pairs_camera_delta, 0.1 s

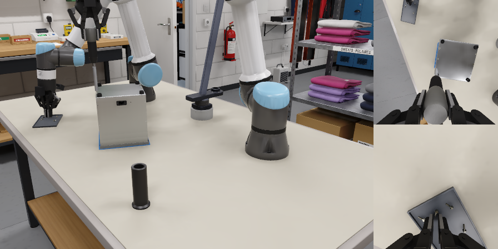R -612 -56 1543, -7 96 29, 92 17 -34, 8. L -315 -300 1146, 0 94 33, 93 -13 35, 34. Camera 1275, 0 -94 -35

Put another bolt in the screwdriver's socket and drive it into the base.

R: position x=+0 y=+2 z=+1 grip=+1 | L: position x=+0 y=-1 z=+1 grip=-9
